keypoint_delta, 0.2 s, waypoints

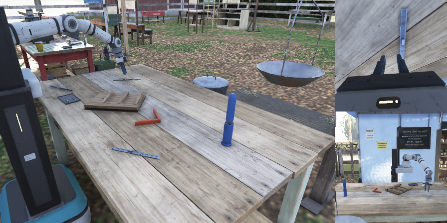R -324 504 1722, 24 97 1, -7 1 100, 30. Base. Camera 578, 0 44 90, 100 0 0

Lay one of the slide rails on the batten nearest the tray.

R500499501500500499500500499 B551500500
